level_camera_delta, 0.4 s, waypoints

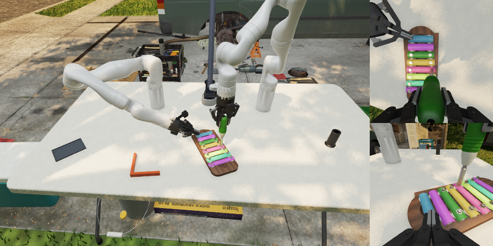R 30 746 857, 89 46 -1, -1 0 -100, 0. L 152 610 768, 0 100 0, 94 0 33, 36. Camera 790, -2 62 78, 100 3 0

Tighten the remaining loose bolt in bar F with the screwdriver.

R499506499500500502500 L500505500500500500490
